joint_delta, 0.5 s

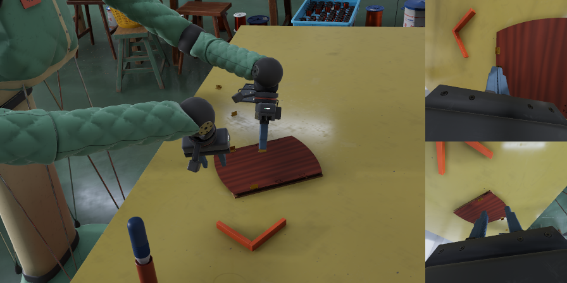R joints 75 56 -99 109 -87 52 -54, 697 -206 941, 0 44 -90, -98 -19 -9, 38. L joints 42 24 -54 90 66 -77 64, 787 -27 885, 0 -49 -87, -29 84 -47, 0. Torso joints 832. Camera 1040 -1172 1655, -28 80 -54, 96 28 -9

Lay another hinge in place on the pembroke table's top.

R570507418528341667530500 L584399400336351377669500 T502
